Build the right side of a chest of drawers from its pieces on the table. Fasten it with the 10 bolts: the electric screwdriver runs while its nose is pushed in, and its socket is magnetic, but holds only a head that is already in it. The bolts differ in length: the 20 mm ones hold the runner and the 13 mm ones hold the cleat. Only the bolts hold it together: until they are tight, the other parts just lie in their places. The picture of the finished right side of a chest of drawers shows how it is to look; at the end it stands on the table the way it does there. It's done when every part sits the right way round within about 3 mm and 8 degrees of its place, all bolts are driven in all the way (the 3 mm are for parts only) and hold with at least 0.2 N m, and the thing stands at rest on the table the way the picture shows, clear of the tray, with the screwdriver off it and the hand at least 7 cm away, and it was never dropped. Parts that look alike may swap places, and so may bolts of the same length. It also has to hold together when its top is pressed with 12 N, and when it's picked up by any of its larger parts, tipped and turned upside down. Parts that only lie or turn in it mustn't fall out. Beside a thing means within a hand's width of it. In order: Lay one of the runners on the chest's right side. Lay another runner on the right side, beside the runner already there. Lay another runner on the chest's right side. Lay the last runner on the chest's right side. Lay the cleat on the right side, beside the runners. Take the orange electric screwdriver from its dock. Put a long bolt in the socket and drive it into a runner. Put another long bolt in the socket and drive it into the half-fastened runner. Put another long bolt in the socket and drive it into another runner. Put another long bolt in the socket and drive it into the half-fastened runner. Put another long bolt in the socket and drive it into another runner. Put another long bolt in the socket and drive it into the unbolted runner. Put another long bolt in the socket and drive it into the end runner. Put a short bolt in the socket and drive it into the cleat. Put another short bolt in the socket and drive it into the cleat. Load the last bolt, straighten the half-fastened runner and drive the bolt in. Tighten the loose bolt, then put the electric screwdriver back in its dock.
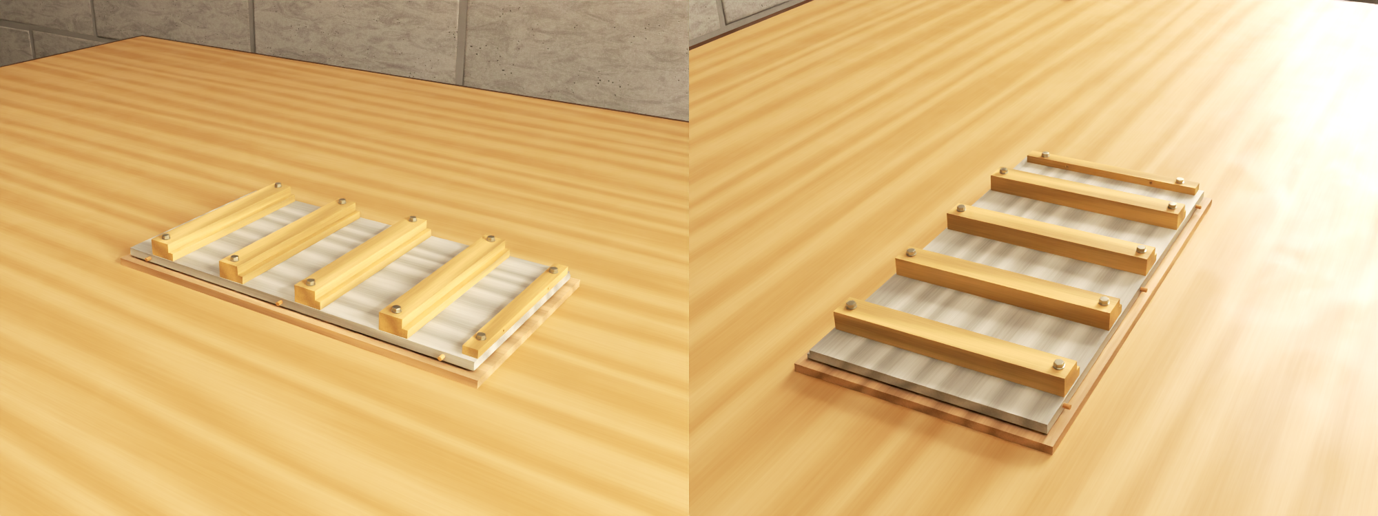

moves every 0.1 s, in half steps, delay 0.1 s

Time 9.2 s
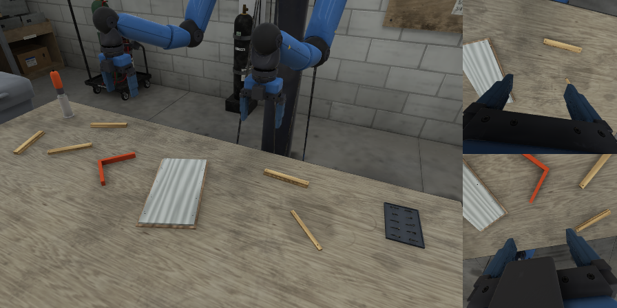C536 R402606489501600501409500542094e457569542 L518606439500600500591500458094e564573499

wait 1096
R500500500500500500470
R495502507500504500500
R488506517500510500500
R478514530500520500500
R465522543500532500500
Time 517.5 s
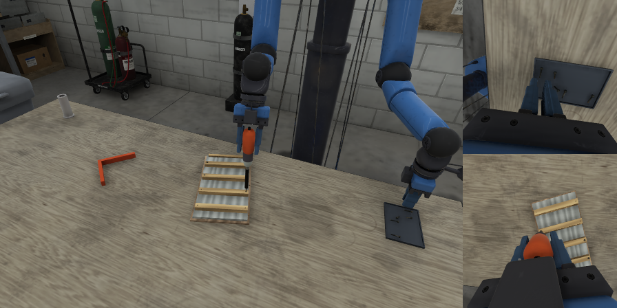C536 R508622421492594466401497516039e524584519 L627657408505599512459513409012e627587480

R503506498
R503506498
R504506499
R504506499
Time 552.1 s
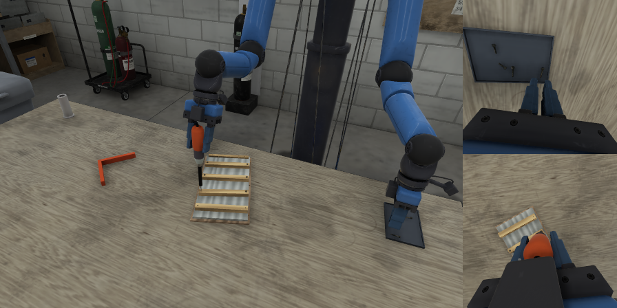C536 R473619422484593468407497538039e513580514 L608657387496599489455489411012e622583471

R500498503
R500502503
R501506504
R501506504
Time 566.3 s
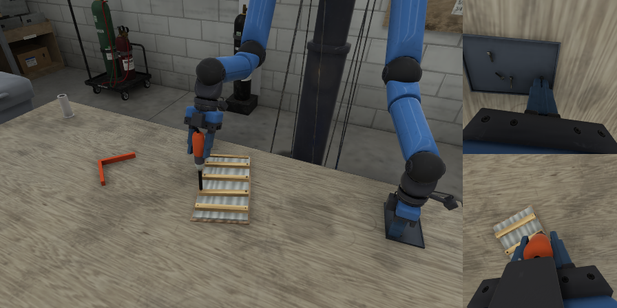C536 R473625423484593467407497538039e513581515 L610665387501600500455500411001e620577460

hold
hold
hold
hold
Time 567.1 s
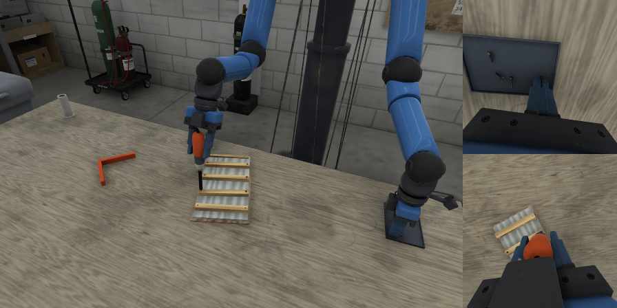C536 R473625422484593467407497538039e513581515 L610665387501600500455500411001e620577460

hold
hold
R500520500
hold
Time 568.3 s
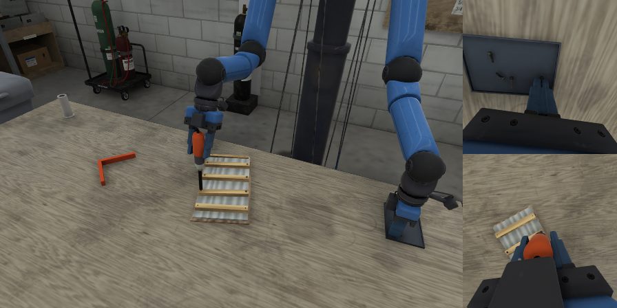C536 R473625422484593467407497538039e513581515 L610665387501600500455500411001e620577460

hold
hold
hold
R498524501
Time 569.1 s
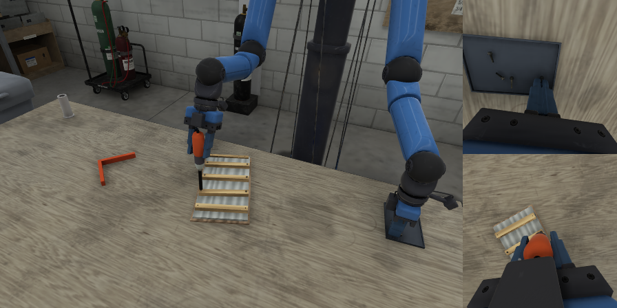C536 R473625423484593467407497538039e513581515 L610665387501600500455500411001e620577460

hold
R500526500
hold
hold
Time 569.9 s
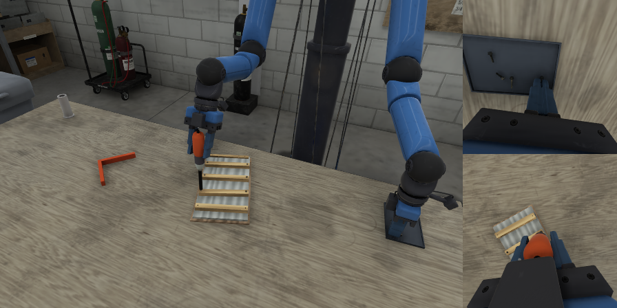C536 R473625422483593467407497538039e513581515 L611665387501600500455500411001e620577460

hold
hold
hold
hold
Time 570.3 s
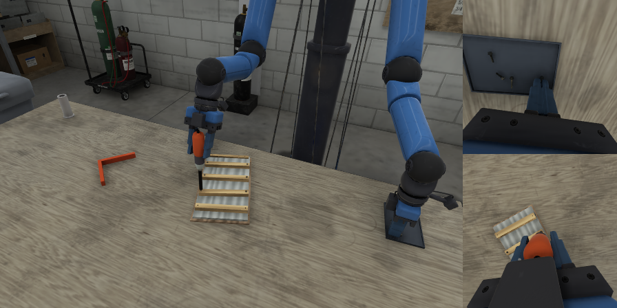C536 R473625422483593467407497537039e513581515 L611665387501600500455500411001e620577460

R500522500
R500518500
R500514500
R500510500
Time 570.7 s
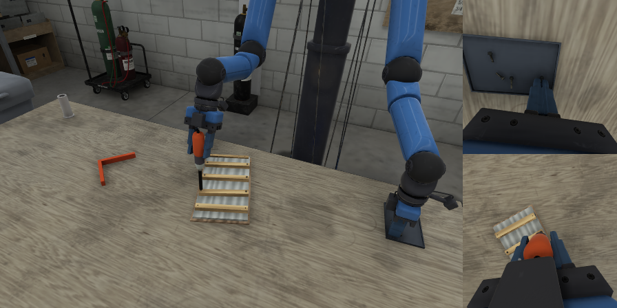C536 R473625422484593467407497538039e513581515 L610665387501600500455501411001e620577460

hold
hold
hold
hold
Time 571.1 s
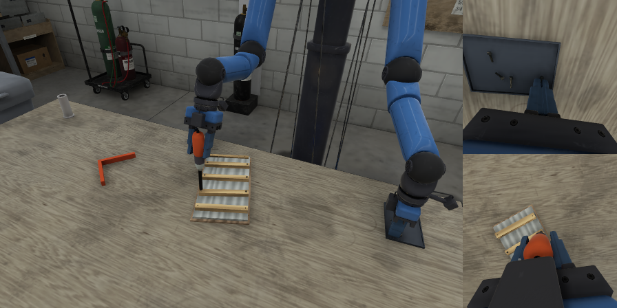C536 R473625422484593467407497538039e513581515 L610665387501600500455501411001e620577460

hold
hold
hold
hold
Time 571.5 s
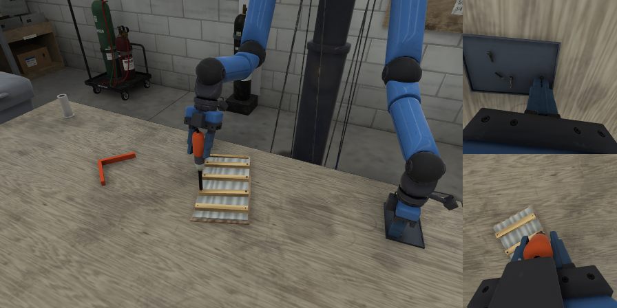C536 R473625422484593467407497538039e513581515 L610665387501600500455501411001e620577460

R500512500
R500516500
R500518500
hold
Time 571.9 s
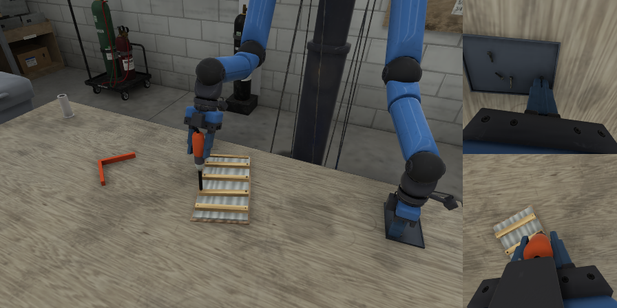C536 R472625422484593467407497538039e513581515 L610665387501600500455500411001e620577460

R501520502
hold
hold
R498520501
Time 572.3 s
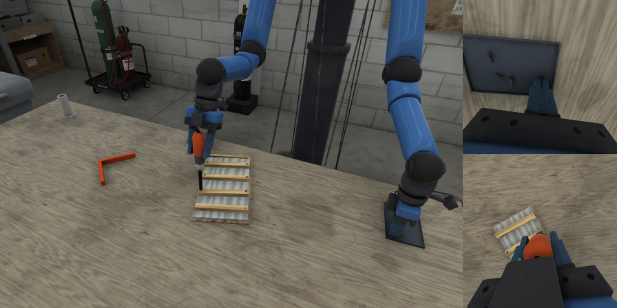C536 R473625423483593467407497538039e513581515 L610665387501600500455500411001e620577460

hold
R500520500
hold
hold
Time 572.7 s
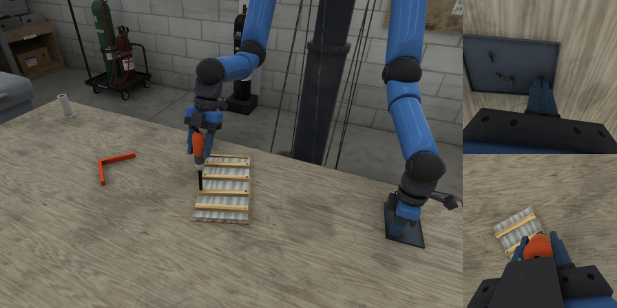C536 R472625423484593467407497538039e513581515 L610665387501600500455500411001e620577460

R500522500
hold
hold
hold
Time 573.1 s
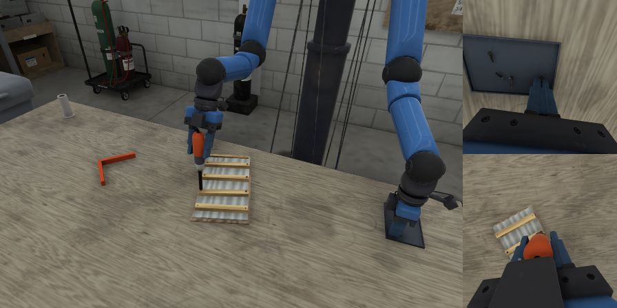C536 R473625422484593467407497538039e513581515 L610665387501600500455500411001e620577460

hold
hold
R500524500
hold
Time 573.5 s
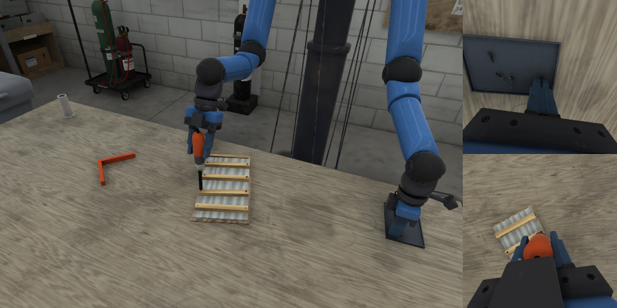C536 R473625422484593467407497538039e513581515 L610665387501600500455500411001e620577460

hold
hold
R500526500
hold
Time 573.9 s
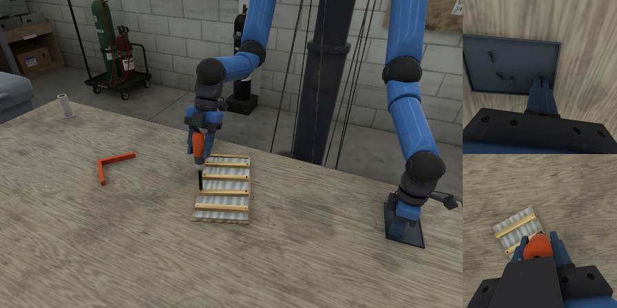C536 R473625422483593467407497538039e513581515 L610665387501600500455500411001e620577460

hold
hold
hold
hold
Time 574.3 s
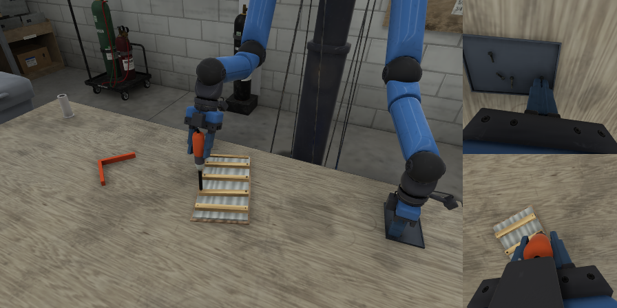C536 R473625422483593467407497538039e513581515 L611665387501600500455500411001e620577460

hold
R500528500
hold
hold
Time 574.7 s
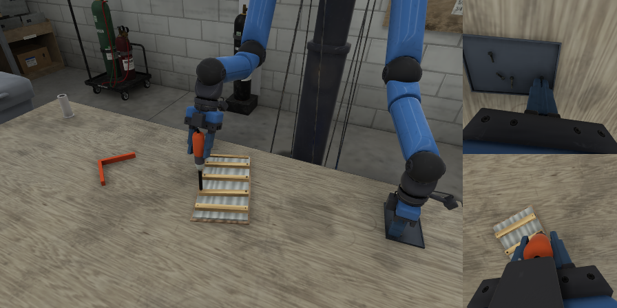C536 R473625422483593467407497537039e513581515 L611665387501600500455500411001e620577460

hold
hold
hold
hold
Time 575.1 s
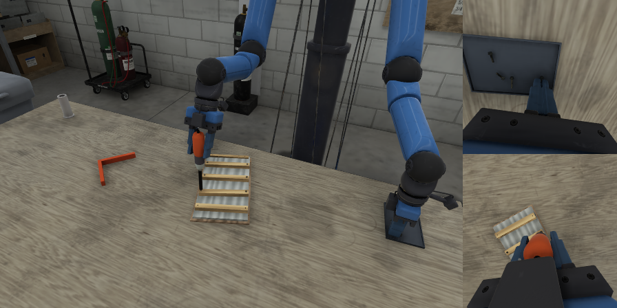C536 R473625422483593467407497537039e513581515 L611665387501600500455500411001e620577460

hold
hold
hold
R500526500
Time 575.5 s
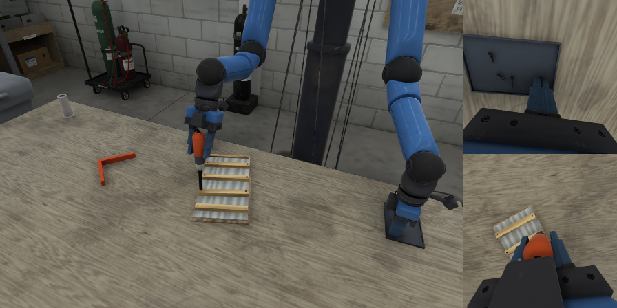C536 R473625422483593467407497537039e513581515 L611665387501600500455500411001e620577460

hold
R500520500
R500516500
R500514500
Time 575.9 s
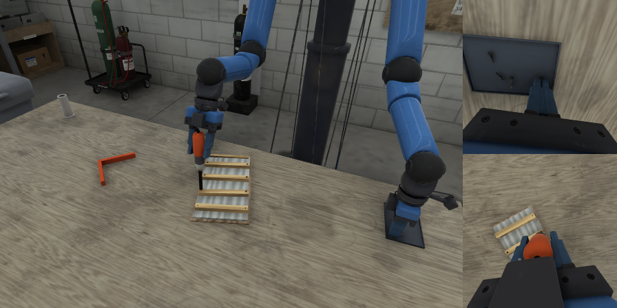C536 R473625422483593467407497538039e513581515 L610665387501600500455501411001e620577460

R500512500
R500510500
hold
hold
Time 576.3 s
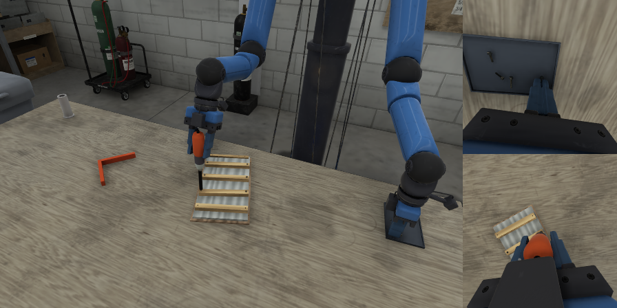C536 R473625422484593467407497538039e513581515 L610665387501600500455501411001e620577460

hold
hold
hold
hold
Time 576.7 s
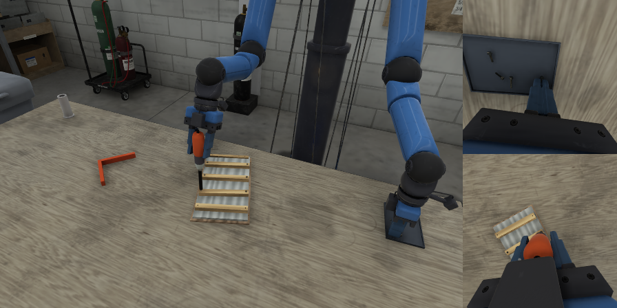C536 R473625422484593467407497538039e513581515 L610665387501600500455501411001e620577460

R501512502
R501514502
R501516502
R500518500
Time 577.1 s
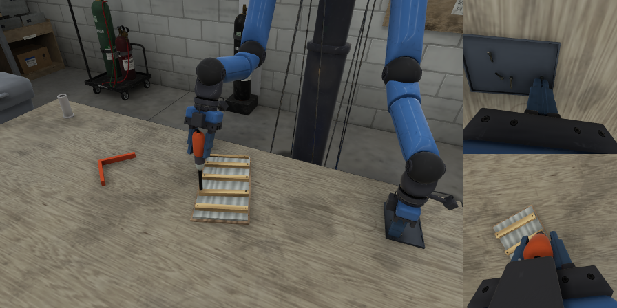C536 R473625422484593467407497538039e513581515 L610665387501600500455500411001e620577460

R500520500
R500522500
hold
hold
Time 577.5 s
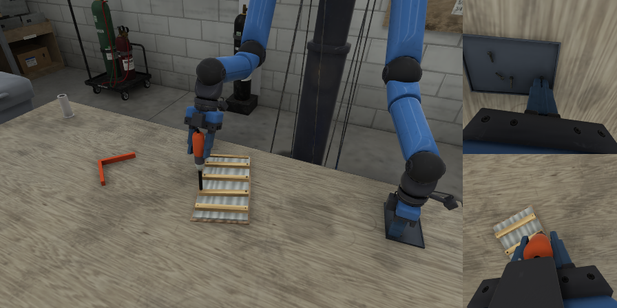C536 R473625422483593467407497538039e513581515 L610665387501600500455500411001e620577460

hold
hold
hold
hold
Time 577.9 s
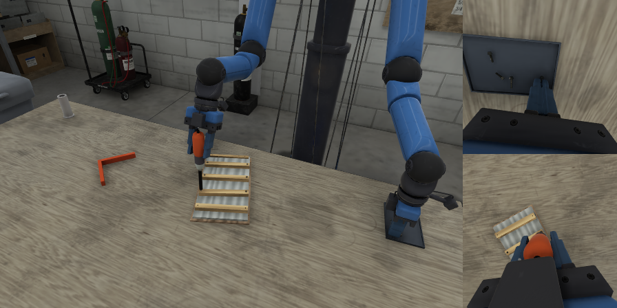C536 R473625422483593467407497538039e513581515 L610665387501600500455500411001e620577460

R500524500
hold
hold
hold
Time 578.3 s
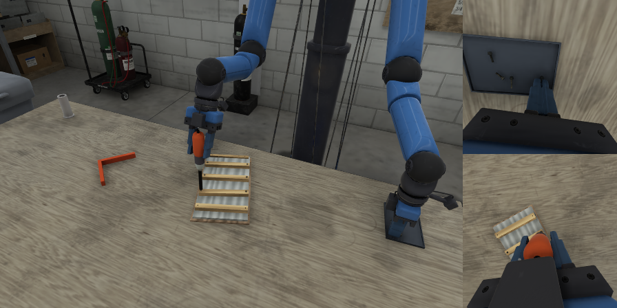C536 R473625422483593467407497538039e513581515 L610665387501600500455500411001e620577460

hold
R500524503
R500526503
hold
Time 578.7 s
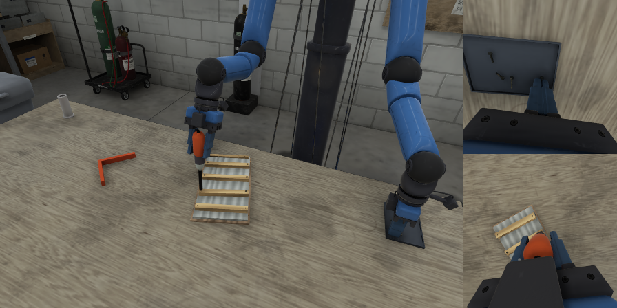C536 R473625423483593466407497537039e513581515 L610665387501600500455500411001e620577460

R500526500
hold
hold
hold
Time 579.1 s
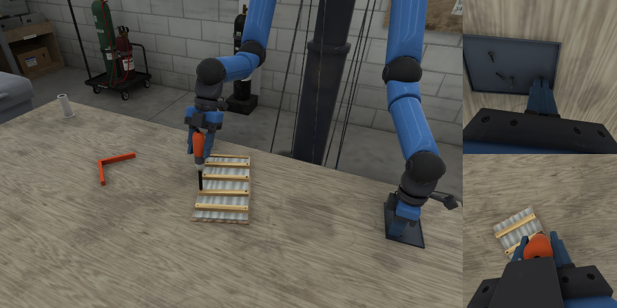C536 R473625423483593466407497538039e513581515 L610665387501600500455500411001e620577460

R500528500
hold
hold
hold
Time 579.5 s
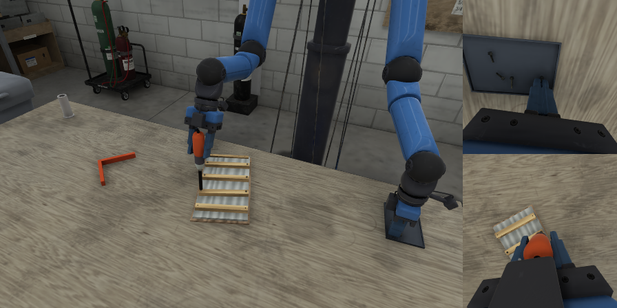C536 R473625422483593467407497537039e513581515 L611665387501600500455500411001e620577460

hold
hold
hold
hold
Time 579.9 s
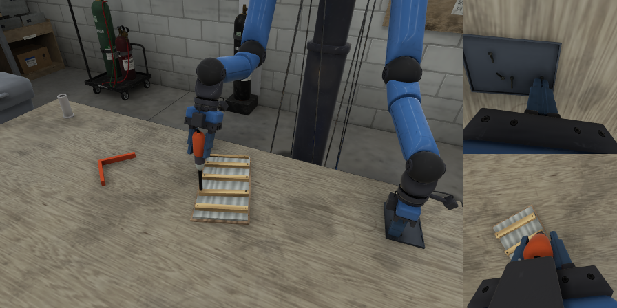C536 R473625422483593467407497538039e513581515 L611665387501600500455500411001e620577460

hold
hold
hold
hold
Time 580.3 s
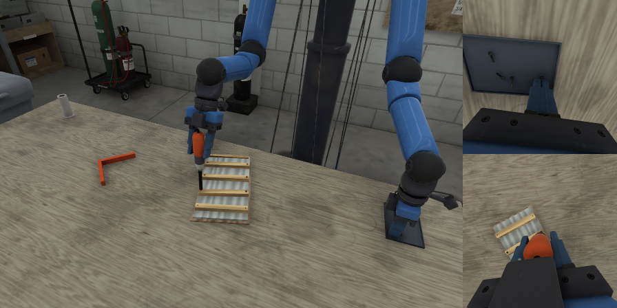C536 R473625422483593467407497538039e513581515 L611665387501600500455500411001e620577460

hold
hold
hold
hold
